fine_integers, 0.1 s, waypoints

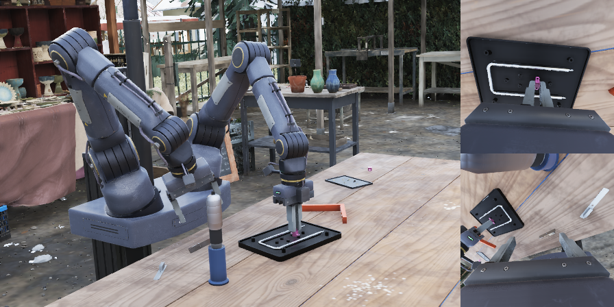R 361 -210 143, -2 42 -91, -60 -73 -33, 92. L 486 34 39, 0 0 -100, 25 97 0, 9. Base. Camera 1277 -1310 583, -58 79 -21, 81 58 -6
36087,-20994,14289,-25865,8568,2168,9151,48553,3416,3901,-3964,-31164,26,948,0,0,0

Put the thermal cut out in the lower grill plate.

36084,-20927,14309,-25861,8565,2164,9151,48488,3482,3680,-3833,-31150,22,0,-2,0,0
